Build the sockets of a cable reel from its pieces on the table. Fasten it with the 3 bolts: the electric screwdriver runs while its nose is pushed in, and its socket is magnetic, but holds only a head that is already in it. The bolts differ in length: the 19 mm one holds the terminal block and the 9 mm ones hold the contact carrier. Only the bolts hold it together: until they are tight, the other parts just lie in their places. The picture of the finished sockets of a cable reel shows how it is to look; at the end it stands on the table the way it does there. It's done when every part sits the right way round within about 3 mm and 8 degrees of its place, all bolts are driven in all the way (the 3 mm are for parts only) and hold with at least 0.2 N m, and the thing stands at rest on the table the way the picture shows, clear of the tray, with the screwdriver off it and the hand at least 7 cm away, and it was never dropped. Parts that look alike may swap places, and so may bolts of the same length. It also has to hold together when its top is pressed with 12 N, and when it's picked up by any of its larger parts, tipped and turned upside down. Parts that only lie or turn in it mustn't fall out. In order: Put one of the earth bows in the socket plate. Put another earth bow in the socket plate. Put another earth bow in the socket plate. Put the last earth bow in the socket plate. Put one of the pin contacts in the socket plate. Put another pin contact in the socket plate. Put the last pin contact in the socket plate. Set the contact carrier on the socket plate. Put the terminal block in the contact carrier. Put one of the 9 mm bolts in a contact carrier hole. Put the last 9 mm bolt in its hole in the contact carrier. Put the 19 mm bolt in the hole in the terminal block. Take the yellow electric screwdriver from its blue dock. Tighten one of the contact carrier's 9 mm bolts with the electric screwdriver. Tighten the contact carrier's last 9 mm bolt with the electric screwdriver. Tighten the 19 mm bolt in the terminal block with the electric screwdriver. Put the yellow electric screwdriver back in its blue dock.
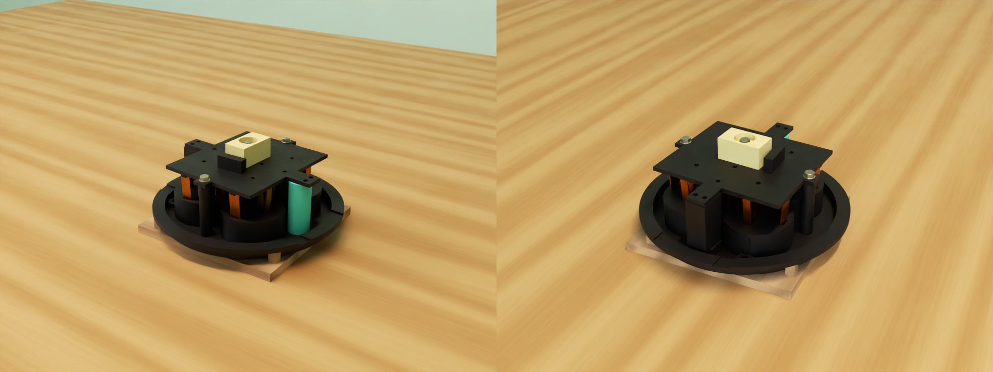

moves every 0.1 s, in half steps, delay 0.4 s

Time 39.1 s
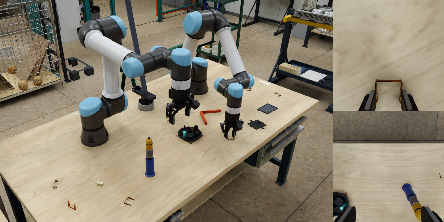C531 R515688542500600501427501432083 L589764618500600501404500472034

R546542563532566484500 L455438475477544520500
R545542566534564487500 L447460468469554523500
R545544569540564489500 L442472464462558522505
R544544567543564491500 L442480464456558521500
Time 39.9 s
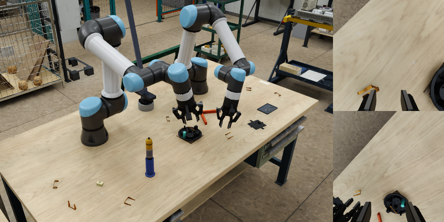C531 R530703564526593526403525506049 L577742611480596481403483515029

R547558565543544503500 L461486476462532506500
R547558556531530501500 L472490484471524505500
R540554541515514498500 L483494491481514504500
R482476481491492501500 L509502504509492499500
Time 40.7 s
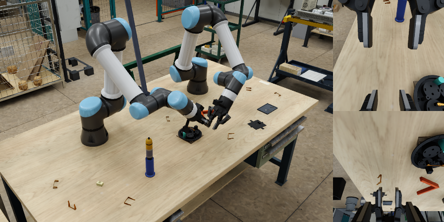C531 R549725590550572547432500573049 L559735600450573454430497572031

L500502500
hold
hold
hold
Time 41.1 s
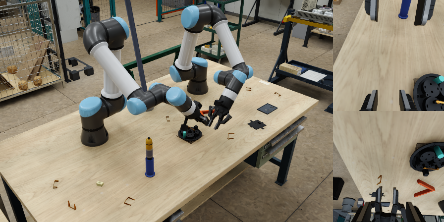C531 R545719586548575546428503570049 L561736601453577456427493568031

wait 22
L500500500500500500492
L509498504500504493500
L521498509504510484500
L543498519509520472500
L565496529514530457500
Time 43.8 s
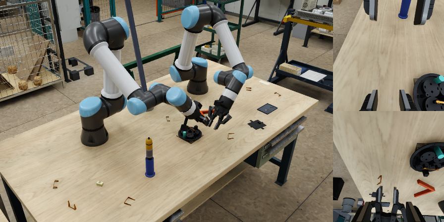C531 R545719586548575546428503569049 L561736601453577456427493568031

L578492535519538450500
L579492537524544446500
L580498539528546449500
L580506539530546452500
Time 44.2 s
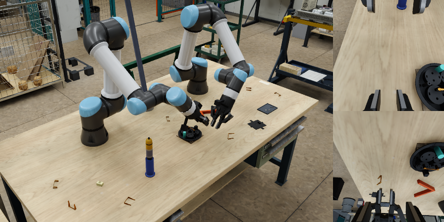C531 R545719586548575546428503569049 L566736603459583462432499573023

L564526530526536464500
L540546516516520479500
L517550506508508491500
L505536501
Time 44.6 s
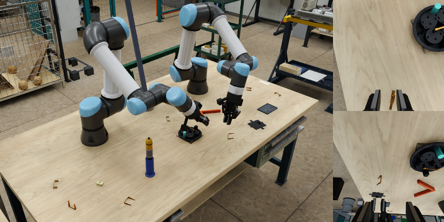C531 R545719586548575546428503569049 L583735611484598486460507591023

L500520500
hold
hold
hold
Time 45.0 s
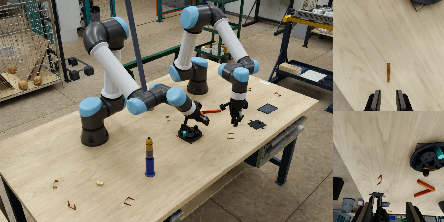C531 R545719586548575546428503569049 L593743615499600500478500597023

hold
hold
hold
hold
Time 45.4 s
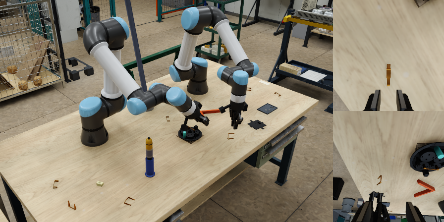C531 R545719586548575546428503569049 L593745615500600500478500597023

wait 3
L500510500
L499520498500502500500
L500532500
L501536502500502500500
L501538502
L500532500500502500500
L500520500
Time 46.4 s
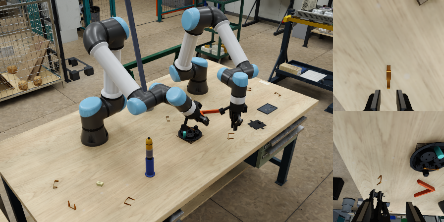C531 R545719586548575546428503569049 L592748615500600500479500598023

L500512500
hold
hold
L500498500500500500477
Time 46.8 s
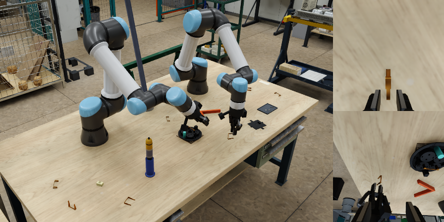C531 R545719586548575546428503569049 L593756615500600501480499598023

hold
hold
hold
hold
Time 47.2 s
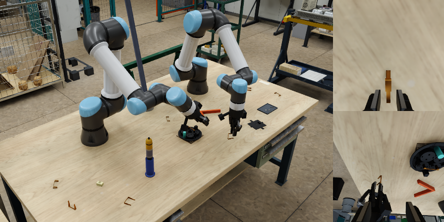C531 R545719586548575546428503569049 L593757615500600500480500598023

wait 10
R500500504498498497500 L501494502
R504500519492496493500 L501480502
R509500539482494489500 L499458503499502503500
R513500562469488483500 L496432509501504509500
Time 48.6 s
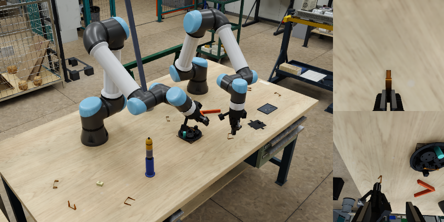C531 R545719586548575546428503569049 L593756615500600501480499598004

R517498578459484477500 L488422519501506522500
R521498587454482476500 L474434536501512546500
R523498591451482475500 L464452549499518563500
R521498592451482475500 L459470556497520571500
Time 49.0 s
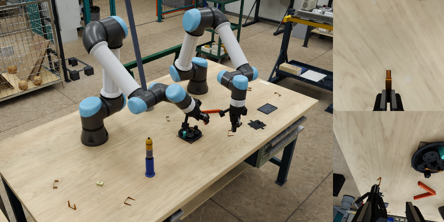C531 R546720591551576541426514566049 L593750616498600500481500598004

R519498593450482478500 L459480554496518569500
R520500595451482482500 L466486545494514561500
R526504589453484483500 L476488535495510547500
R535518577460486486500 L485492522497506532500
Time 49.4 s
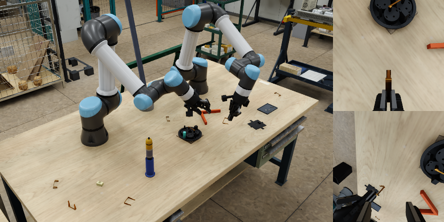C531 R551719610560577521423547544049 L586737624466594501492496600004

R543530558469490490500 L492494514498504520500
R546538527484496496500
R539538507495498499500
R528526500
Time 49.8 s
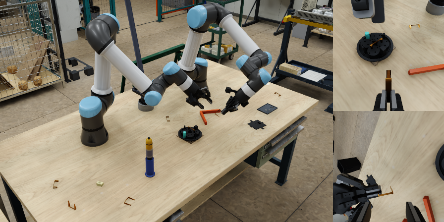C531 R556720630568573502427567513049 L580734633433574502502499600004

R518516499
hold
hold
hold
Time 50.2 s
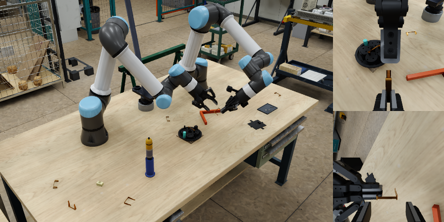C531 R564727635570572496428570503049 L579733634429570502503500600004

hold
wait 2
R502502499
R510506497
R516512495501500502500
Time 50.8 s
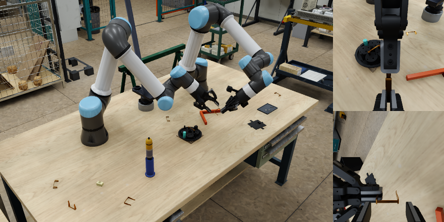C531 R566729635570571497429570503049 L579733634429570502503500600004

R515512498
R509508499
R504504500
hold
hold
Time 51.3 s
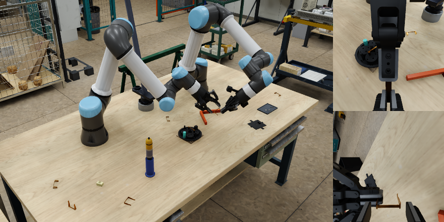C531 R568730635569572497428569504049 L579733634429570502503500600004

R498500501500500500479
hold
R500500500
hold
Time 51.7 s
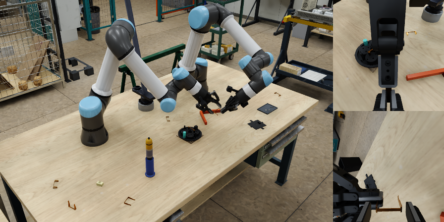C531 R569731635569572497428569504049 L579733634429570502503500600004

hold
R500500500500500500491
hold
hold
hold
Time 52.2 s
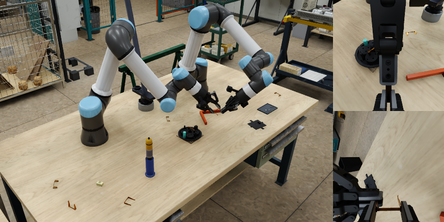C531 R569731635569572497428570504035 L579733634429570502504500600004

hold
L498500501500500500514
L498500501500500500512
hold
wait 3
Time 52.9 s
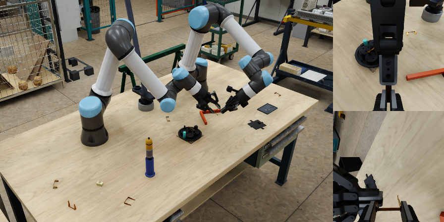C531 R569731635570572497428570503035 L579733634429570502504500600006

hold
L504496500
L512488500
L519482501
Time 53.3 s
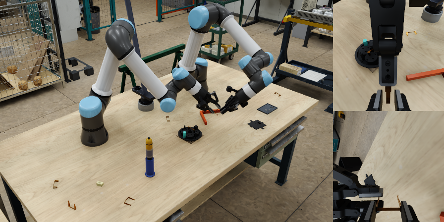C531 R569731635569572497428570504035 L579733634429570502504500600018

L523480500
L521482500
L513488499
L506494499
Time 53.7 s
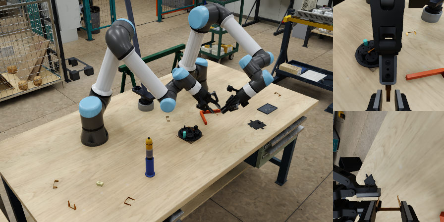C531 R569731635569572497428570504035 L580732634429570502504500600018

hold
hold
hold
hold
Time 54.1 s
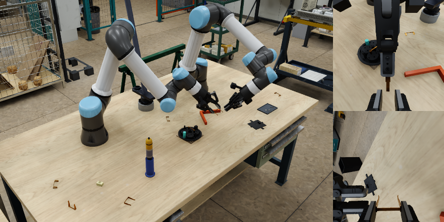C531 R569731635569572497428570504035 L584729634429570502503500600018

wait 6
R496500498502502503500 L503500505503498498535
R487502494503508510500 L509502520510492497500
R473504486505516520500 L519504540519480493500
R455506475508528534500 L531504565530466487500
R441506467512538544500 L538504582537458483500
